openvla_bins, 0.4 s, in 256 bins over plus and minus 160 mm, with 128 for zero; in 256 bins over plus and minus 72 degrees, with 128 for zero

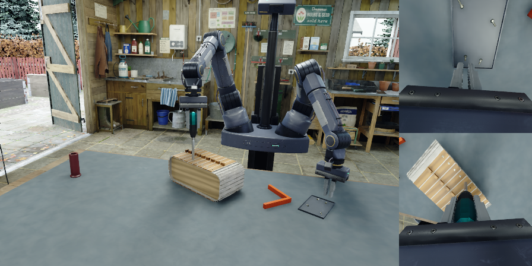R -26 -31 1158, 0 99 12, -99 2 -15, 31. L 512 240 1114, -3 96 29, -73 -22 65, 9. Base. Camera 567, 3 -96 -28

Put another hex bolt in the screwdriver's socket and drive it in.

129 132 119 135 129 130 0 128 143 132 128 128 128 21 128 128 128
